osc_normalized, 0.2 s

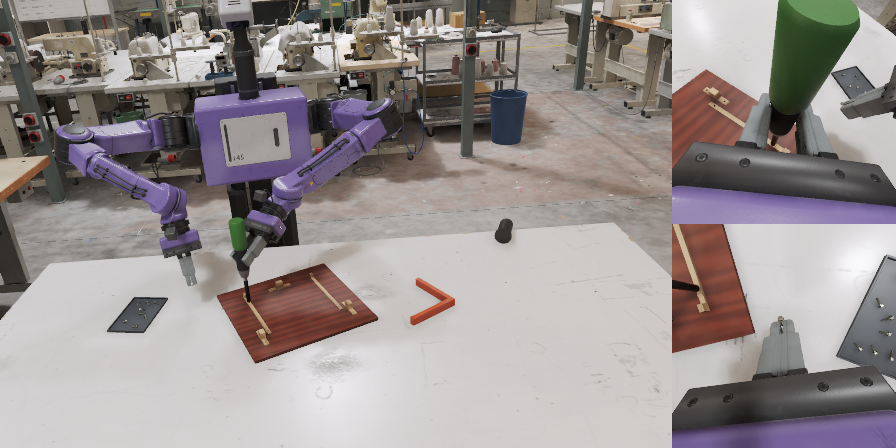R 509 -225 831, 35 11 -93, 18 -98 -5, 2. L 566 -88 902, 56 -66 -50, -76 -65 0, 31. Base. Camera 1825 -63 1562, -89 15 -43, 20 98 -7

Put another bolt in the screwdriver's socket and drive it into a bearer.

[0.012, 0.180, 0.001, 0.014, -0.180, 0.112, 1.00, -0.008, -0.001, -0.004, 0.000, 0.000, 0.000, 1.00, 0.000, 0.000, 0.000]
